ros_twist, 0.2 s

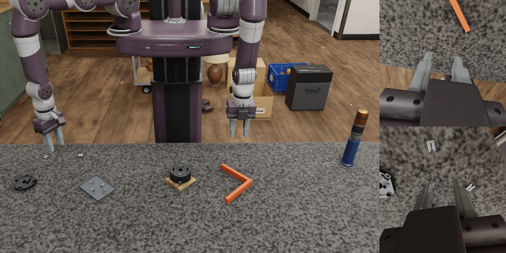R 304 -446 76, -1 0 -100, -88 48 1, 36. L 331 225 132, -1 0 -100, -1 -100 0, 36. Base. Camera 1277 28 748, -85 2 -53, 2 100 0

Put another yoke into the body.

right_twist: {linear: {x: -0.040, y: -0.114, z: -0.048}, angular: {x: 0.02, y: -0.02, z: -0.11}}
right_gripper: {position: 0.036}
left_twist: {linear: {x: 0.000, y: 0.000, z: 0.000}, angular: {x: 0.00, y: 0.00, z: 0.00}}
left_gripper: {position: 0.036}
cmd_vel: {linear: {x: 0.000, y: 0.000}, angular: {z: 0.00}}
